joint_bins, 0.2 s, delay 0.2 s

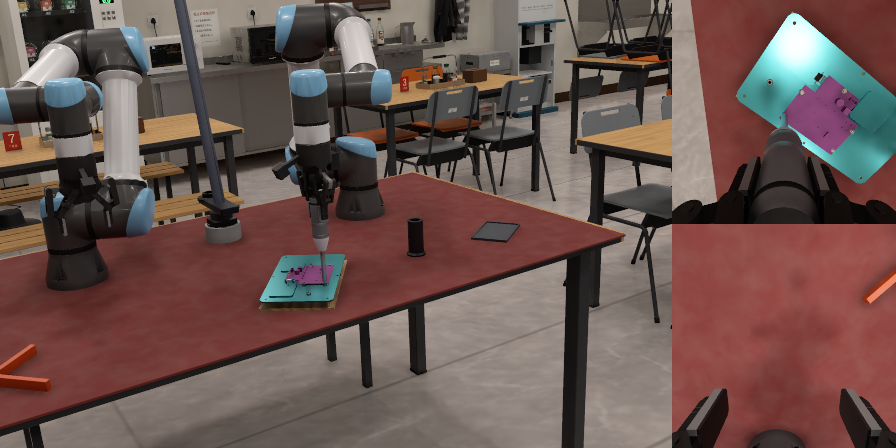R joints -28 -27 128 101 90 -28, 378 -437 986, 0 -1 -100, 0 -100 1, 81. L joints 27 19 89 108 90 -63, 543 20 963, 0 0 -100, -100 0 0, 36. Camera 1955 -729 1427, -83 47 -30, 50 86 -6

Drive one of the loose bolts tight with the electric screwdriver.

128 128 128 128 128 128 241 128 128 128 129 128 128 0
